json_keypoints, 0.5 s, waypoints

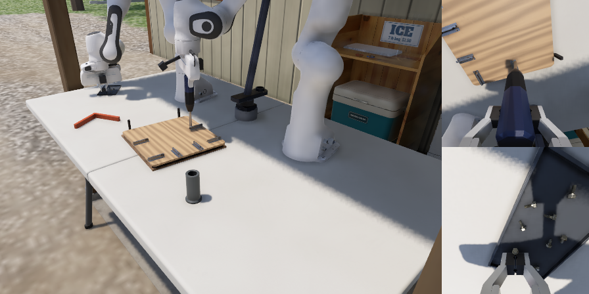R 363 -708 23, 0 0 -100, -98 22 0, 2. L 282 -20 214, 0 -1 -100, -37 -93 1, 33. Camera 945 966 587, -56 -67 -48, -77 64 0
{"right": {"points": [362.8, -707.8, 142.9, 373.2, -710.2, 22.9, 352.0, -705.5, 22.9]}, "left": {"points": [281.8, -18.8, 333.7, 272.2, -44.6, 213.9, 292.1, 5.0, 213.5]}}

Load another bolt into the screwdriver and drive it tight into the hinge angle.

{"right": {"points": [363.0, -707.2, 165.2, 372.5, -709.1, 45.2, 353.0, -704.8, 45.2]}, "left": {"points": [282.0, -18.6, 331.0, 278.1, -28.6, 211.0, 285.5, -10.1, 210.9]}}
